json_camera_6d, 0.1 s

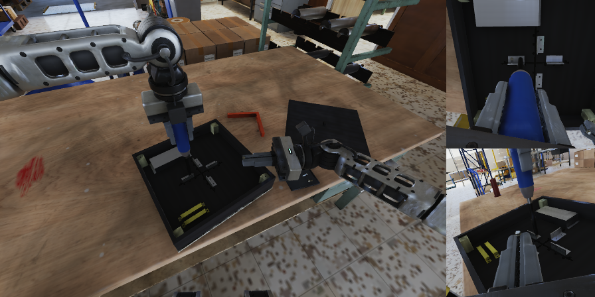R 63 31 489, -99 8 7, -1 -75 67, 2. L -100 -29 451, 0 66 75, 94 -26 23, 31. Base. Head -1 48. Camera 1266, 0 -67 -75
{"right": {"position": [0.063, 0.031, 0.489], "rotation": [-0.102, -0.661, -0.743, -0.014, -0.746, 0.666], "gripper": 0.002}, "left": {"position": [-0.100, -0.029, 0.451], "rotation": [-0.348, -0.701, 0.622, 0.937, -0.258, 0.234], "gripper": 0.031}, "base": [0.000, 0.000, 0.000], "head": [-0.014, 0.842]}

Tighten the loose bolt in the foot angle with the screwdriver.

{"right": {"position": [0.063, 0.031, 0.489], "rotation": [-0.102, -0.661, -0.743, -0.014, -0.746, 0.666], "gripper": 0.000}, "left": {"position": [-0.100, -0.027, 0.453], "rotation": [-0.350, -0.702, 0.620, 0.937, -0.258, 0.236], "gripper": 0.000}, "base": [0.000, 0.000, 0.000], "head": [-0.015, 0.842]}
